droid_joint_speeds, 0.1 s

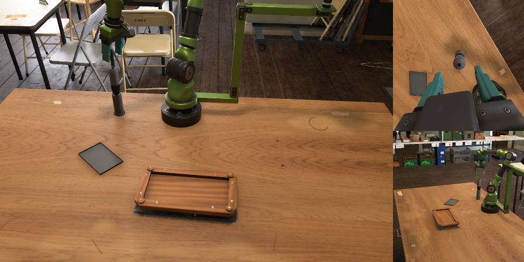R joints 32 -31 -33 123 -54 92 30, 5 -256 275, -9 -20 -98, -91 42 0, 62. Camera 1166 121 830, -79 -4 -61, -6 100 1

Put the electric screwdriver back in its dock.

done
